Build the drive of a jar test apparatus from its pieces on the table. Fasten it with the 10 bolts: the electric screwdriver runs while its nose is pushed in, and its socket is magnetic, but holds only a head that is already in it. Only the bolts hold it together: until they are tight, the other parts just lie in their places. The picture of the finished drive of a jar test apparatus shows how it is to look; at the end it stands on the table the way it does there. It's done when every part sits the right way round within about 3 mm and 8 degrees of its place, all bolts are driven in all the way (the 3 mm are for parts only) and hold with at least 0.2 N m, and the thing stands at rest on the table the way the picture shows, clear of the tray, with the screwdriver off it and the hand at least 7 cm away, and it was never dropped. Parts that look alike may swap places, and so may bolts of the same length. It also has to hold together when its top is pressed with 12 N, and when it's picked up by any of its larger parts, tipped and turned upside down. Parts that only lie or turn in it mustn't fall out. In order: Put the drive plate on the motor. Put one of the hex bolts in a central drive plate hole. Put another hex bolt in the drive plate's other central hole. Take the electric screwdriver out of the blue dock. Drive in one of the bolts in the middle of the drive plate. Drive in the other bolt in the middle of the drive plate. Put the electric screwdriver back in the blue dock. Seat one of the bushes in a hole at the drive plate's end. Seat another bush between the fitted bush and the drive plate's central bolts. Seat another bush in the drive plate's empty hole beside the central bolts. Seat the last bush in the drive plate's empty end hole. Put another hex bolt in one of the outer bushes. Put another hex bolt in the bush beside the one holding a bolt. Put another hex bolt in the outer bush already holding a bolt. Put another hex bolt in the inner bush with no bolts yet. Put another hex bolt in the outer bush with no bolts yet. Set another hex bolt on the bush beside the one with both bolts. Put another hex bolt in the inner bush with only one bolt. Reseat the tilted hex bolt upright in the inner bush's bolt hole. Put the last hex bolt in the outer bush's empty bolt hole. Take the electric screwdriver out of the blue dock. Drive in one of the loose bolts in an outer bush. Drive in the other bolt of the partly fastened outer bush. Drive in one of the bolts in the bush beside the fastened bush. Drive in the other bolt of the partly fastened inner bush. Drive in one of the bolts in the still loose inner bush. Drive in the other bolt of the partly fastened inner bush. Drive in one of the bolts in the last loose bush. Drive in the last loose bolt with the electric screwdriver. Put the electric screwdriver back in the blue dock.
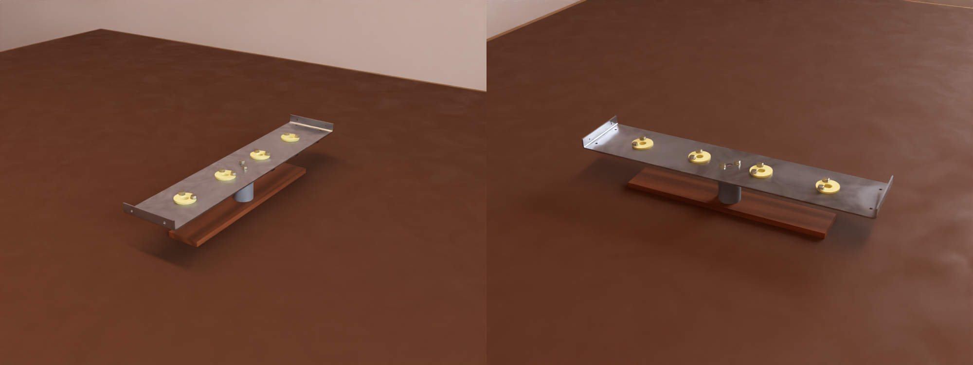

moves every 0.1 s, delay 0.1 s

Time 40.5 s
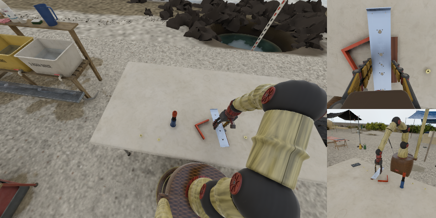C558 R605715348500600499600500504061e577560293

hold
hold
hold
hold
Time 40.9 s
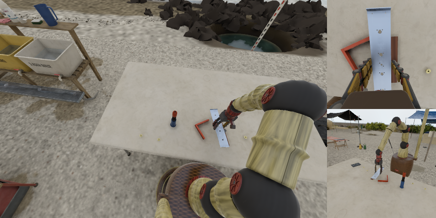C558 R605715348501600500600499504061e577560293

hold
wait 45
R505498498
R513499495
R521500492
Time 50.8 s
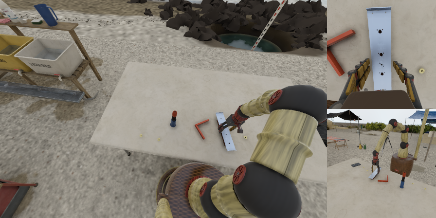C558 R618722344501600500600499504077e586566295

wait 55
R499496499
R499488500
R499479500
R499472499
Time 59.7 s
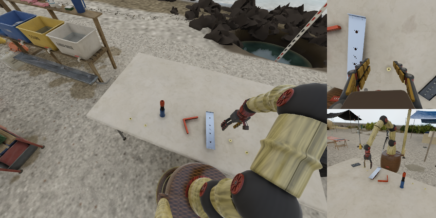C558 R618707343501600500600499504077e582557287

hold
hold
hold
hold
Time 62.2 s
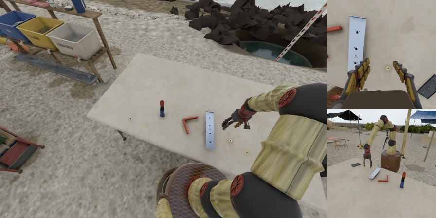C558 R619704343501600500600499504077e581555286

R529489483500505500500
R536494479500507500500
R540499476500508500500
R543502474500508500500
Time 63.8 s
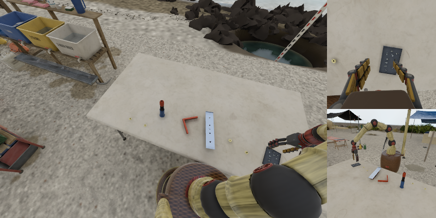C558 R688706305499600501591501458076e616566271

R520512487500504499500
R511512493500502499500
R504507497500501499500
R500502499
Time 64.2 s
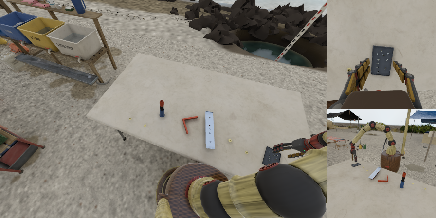C558 R696712300499600500589501454076e623572270

hold
hold
hold
hold
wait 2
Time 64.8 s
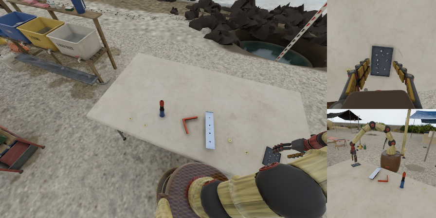C558 R696712300500600500589500454077e623573270

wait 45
R499495498500500500460
R498490497500501500460
R497492494500504500460
R495503488500509500500
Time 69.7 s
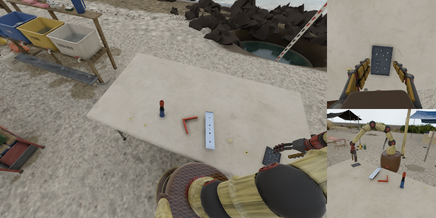C558 R696710299500600500588500452075e623572270

R494515483500514500460
R494520481500516500460
R494520481500516500460
R494520481500515500500
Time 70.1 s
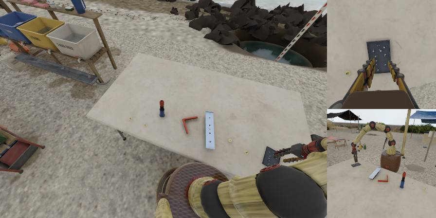C558 R694717293499600500577501436040e624573267

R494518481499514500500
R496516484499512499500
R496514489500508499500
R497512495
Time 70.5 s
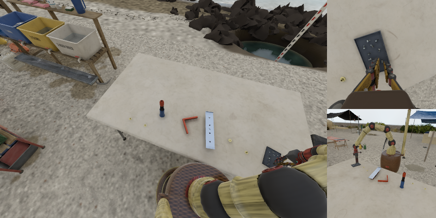C558 R693726286500600500563500422013e626577265

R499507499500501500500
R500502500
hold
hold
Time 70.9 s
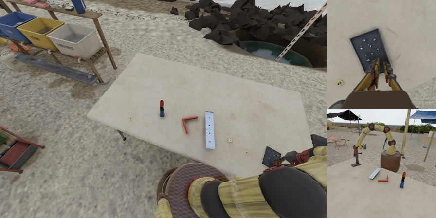C558 R692729285499600500561500421013e627579265

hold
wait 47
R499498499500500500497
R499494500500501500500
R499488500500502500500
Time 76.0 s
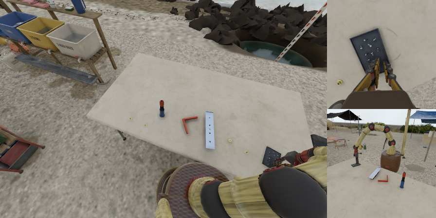C558 R692729285499600500561500421013e628579265

R500486501500507500507
R500491502500514500500
R500496503500518500500
R501499504500518500500
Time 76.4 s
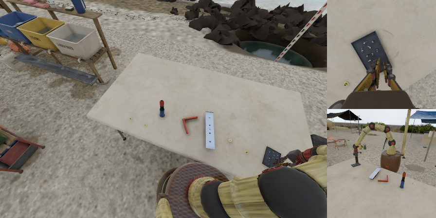C558 R693725287499600500549500413010e626577265

R501498503500518500500
R501498503500519500500
R502497503500519499500
R501498503500519499500
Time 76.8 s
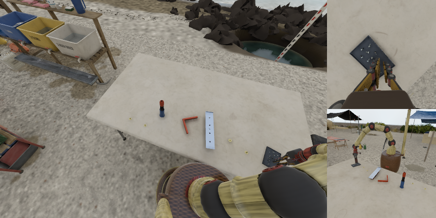C558 R694725288499600500524500403010e627577266

R501498503500519500500
R501498504500518500500
R501498504500518500500
R500499503500519500500
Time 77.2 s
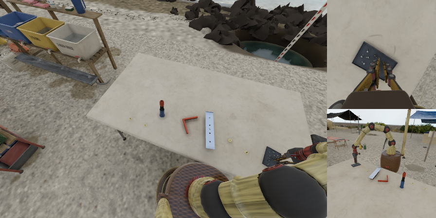C558 R695725290499600500496500400010e627578267

R501498503500519500500
R501498503500518499500
R502498504500518499500
R501498504501519500500
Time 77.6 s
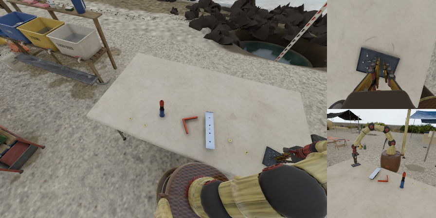C558 R696725292500600499469499405010e627579268

R501498503501519500500
R500498502500519500500
R500499503500519500500
R501499504500518499500
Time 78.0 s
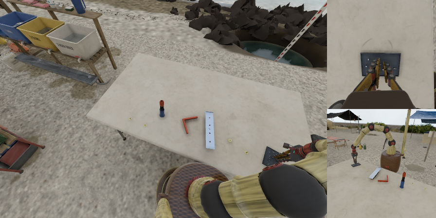C558 R697725294499600500443500418010e628579268

R501499504500518499500
R501498504500519500500
R501498504500519500500
R501498503500518500500
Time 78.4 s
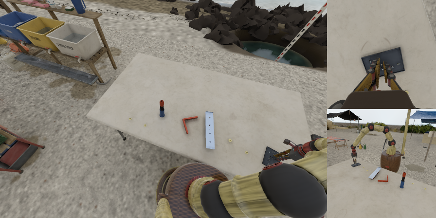C558 R698725296499600500423499437010e628580269

R501497503500518499500
R502497504500519499500
R501498504500519500500
R501499503500518500500
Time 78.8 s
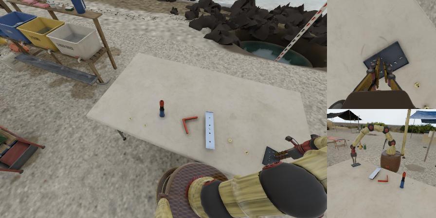C558 R699725297500600500408500460010e629581271

R501500503500518500500
R501499503501519500500
R501499503501518499500
R501500503500516499500
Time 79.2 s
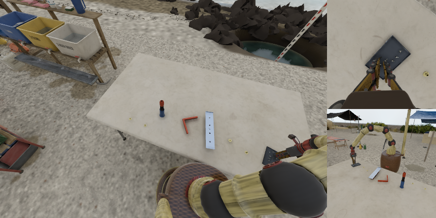C558 R700725299499600500401499487010e629582271

R500504502500511500500
R500508500500505500500
R500507499
hold
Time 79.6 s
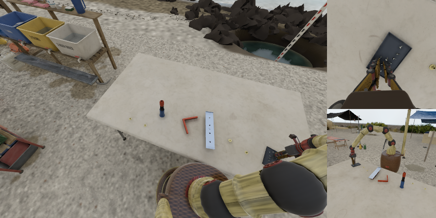C558 R701728300500600500400500500010e630584272

hold
hold
hold
hold
hold
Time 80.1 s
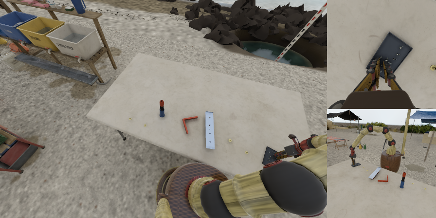C558 R701729300500600500400500500010e631584272

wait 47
R498491499500499500500
R498484499500498500500
R499482499500492500500
R498486499500486500500
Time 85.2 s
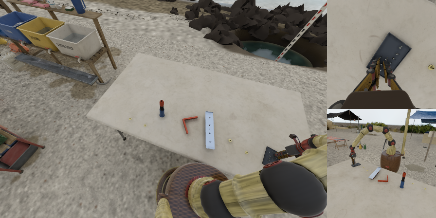C558 R700726299500600500400500498010e629582272

R499491498500482500500
R499494498500481500500
R499497497500481500500
R500497498500482500500
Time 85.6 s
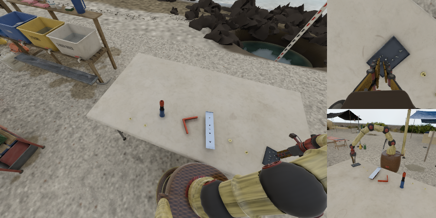C558 R700722299500600500403500475010e628580271

R499498497500482500500
R499498497500481500500
R499498497500481500500
R499498498500482500500
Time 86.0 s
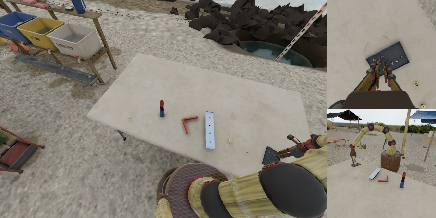C558 R700722299500600500414500449010e628579271

R499498498500482500500
R499498498500482500500
R499498497501482500500
R499498497501481500500
